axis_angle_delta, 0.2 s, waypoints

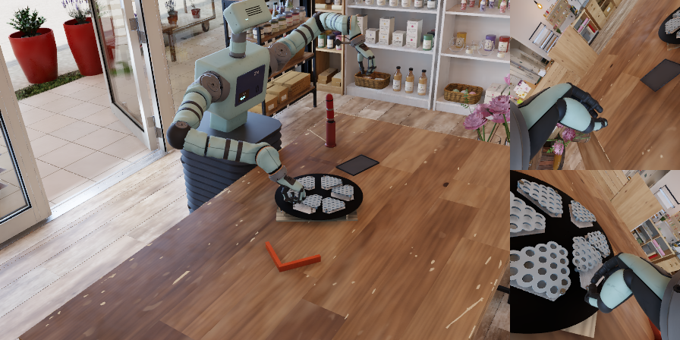R 541 -329 40, -3 -1 -100, 96 28 -4, 0, tips 14 31 91, 16 45 92, 6 37 55. L 469 332 296, 0 0 -100, -98 18 0, 10, tips 13 -27 105, 18 -51 105, 3 -50 105. Base. Camera 1396 -1573 1007, -55 68 -48, 80 60 -7

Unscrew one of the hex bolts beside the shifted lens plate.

right position: 0.0 0.0 -0.2; rotation: 0.04 0.00 1.00 13.0; thumb: 0.1 0.3 -0.2; index: 0.1 -0.5 -0.2; middle: 0.0 0.0 0.1
left position: 0.0 0.0 0.0; rotation: -0.99 0.15 -0.02 0.1; gripper: 1.0; thumb: 0.0 0.0 0.0; index: 0.0 0.0 0.0; middle: 0.0 0.0 0.0
base: 0.0 0.0 0.0
